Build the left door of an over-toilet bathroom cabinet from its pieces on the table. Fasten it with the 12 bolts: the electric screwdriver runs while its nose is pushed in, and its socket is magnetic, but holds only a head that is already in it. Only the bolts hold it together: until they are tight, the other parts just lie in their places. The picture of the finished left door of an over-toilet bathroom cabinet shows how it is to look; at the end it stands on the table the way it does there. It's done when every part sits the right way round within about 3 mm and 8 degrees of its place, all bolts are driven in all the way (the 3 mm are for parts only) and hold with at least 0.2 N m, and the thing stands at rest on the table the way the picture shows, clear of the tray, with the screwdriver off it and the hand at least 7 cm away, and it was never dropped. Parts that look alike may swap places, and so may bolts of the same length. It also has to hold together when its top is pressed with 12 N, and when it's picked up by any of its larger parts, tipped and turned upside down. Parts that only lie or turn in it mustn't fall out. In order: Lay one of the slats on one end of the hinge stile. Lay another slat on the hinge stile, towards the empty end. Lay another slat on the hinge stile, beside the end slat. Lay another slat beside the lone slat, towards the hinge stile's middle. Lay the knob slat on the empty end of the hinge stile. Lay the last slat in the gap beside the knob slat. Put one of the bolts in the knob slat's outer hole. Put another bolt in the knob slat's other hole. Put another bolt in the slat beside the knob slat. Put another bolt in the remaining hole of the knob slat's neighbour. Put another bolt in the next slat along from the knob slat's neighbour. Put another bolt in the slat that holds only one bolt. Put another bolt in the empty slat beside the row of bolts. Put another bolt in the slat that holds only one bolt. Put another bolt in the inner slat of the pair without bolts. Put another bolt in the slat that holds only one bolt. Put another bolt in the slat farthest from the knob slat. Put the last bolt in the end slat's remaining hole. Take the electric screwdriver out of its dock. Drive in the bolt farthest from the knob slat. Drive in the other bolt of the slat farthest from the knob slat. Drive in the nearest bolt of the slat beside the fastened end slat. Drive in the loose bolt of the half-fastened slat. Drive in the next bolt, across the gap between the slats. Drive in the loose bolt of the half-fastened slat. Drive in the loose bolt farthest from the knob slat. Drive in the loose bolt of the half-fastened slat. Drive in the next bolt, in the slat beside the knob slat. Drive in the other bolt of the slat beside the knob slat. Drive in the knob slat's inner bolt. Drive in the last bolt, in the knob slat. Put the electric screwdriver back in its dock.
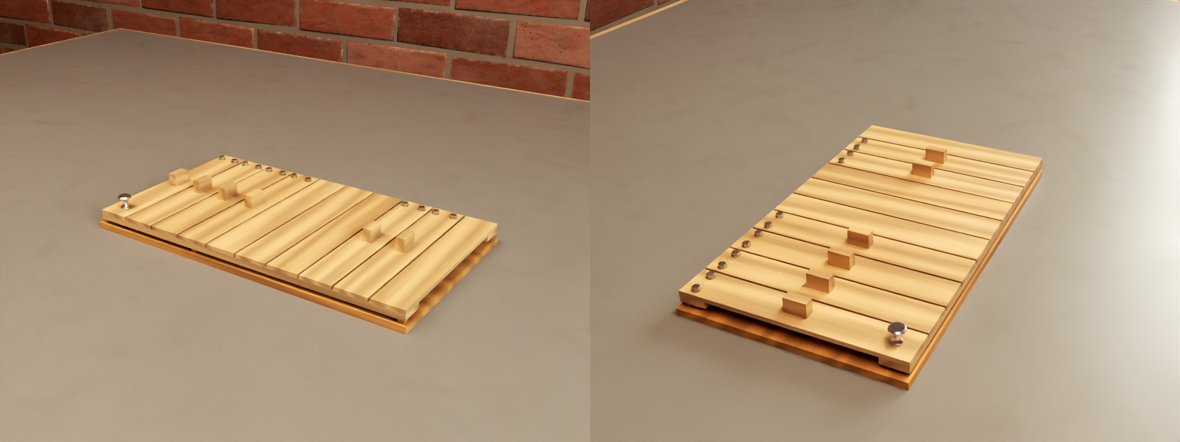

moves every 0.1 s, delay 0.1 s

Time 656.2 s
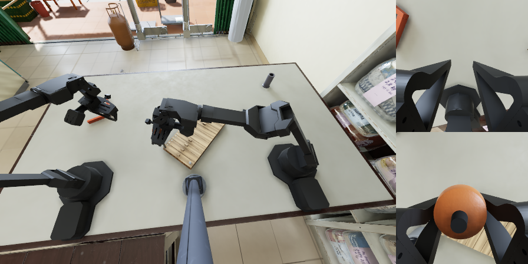C560 R459632321468595505510498599037 L406629341507600502594494465034 E494560

hold
hold
hold
hold
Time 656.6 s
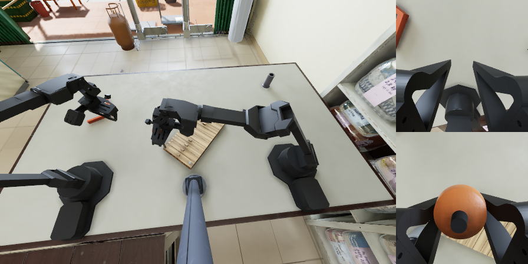C560 R459632321468595505510498600037 L406629341507600502594494465034 E494560

hold
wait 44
R504505503
R505493501500501504500
R507477498501501512500
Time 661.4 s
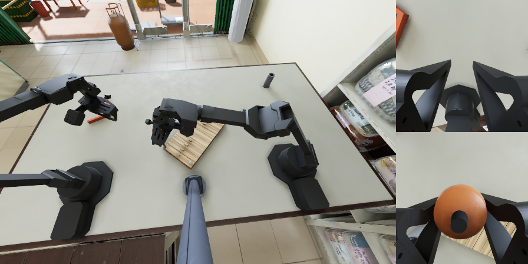C560 R459632321468595505510498600037 L406629341507600502594494465034 E494560

R511471496502501519500
R513473496503501522500
R515476495503500525500
R516477495503500527500
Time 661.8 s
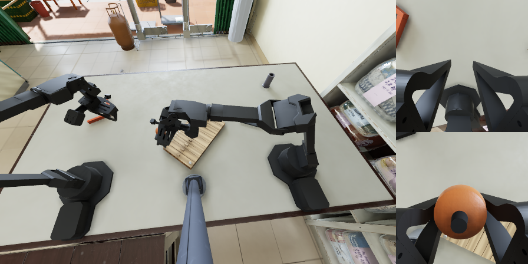C560 R462631321458591507511498599037 L406629341507600502594494465034 E494560

R517479495503500528500
R516480495503500528500
R513478495503499524500
R507474496503499519500
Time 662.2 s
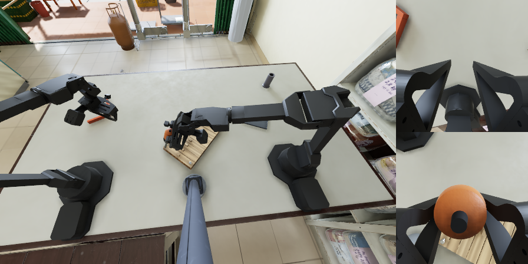C560 R469632320439579509511497599037 L406629341507600502594494465034 E494560

R500466497
R494457498
R496447504501500508500
R501439511501502507500
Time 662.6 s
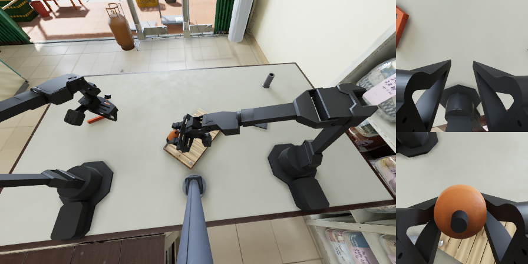C560 R471632319431572510511496599037 L406629341507600502594494465034 E494560

R516439522501505506500
R533448535501508503500
R546459545500512501500
R555469549499514500500
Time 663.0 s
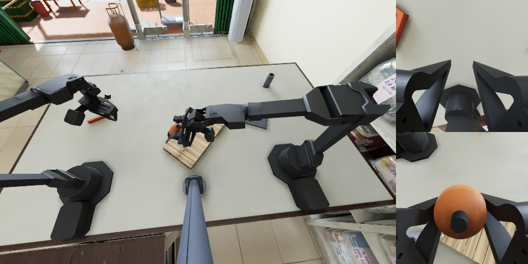C560 R475623323432573512514496599037 L406629341507600502594494465034 E494560

R557473550499515500500
R557473549499515501500
R556473548499515500500
R556474548499516500500
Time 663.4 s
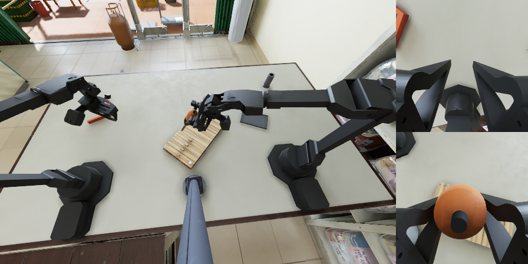C560 R492621338439577520528497596037 L406629341507600502594494465034 E494560

R556474547500516500500
R557475547500517500500
R557476547500518500500
R557477546500518500500
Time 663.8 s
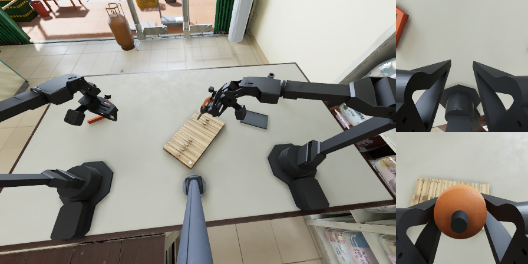C560 R510618352447580528544497590037 L406629341507600502594494465034 E494560

R556475548500519500500
R554472550501519501500
R554471550502519501500
R554470550502519501500
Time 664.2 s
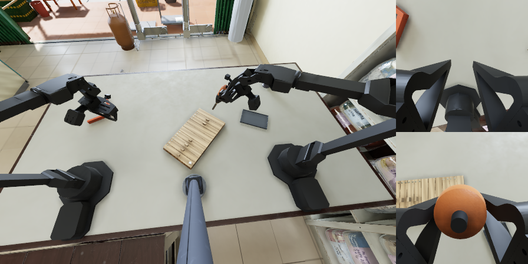C560 R528616366457583535561497580037 L406629341507600502594494465034 E494560

R554472550501519501500
R554477550500520500500
R555479550500520500500
R555481550499520499500
